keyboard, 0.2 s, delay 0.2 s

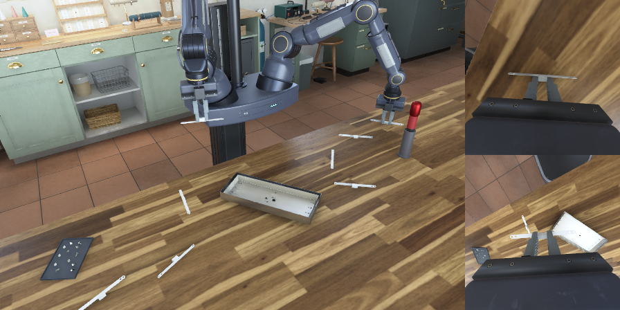R -126 471 994, 0 100 0, 99 0 16, 17. L 665 727 1390, 5 99 9, 87 0 -49, 17. Base. Camera 742, -3 53 85, 100 6 0

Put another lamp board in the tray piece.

R> x4 L> d1 r7 w1 k5 j3 x4
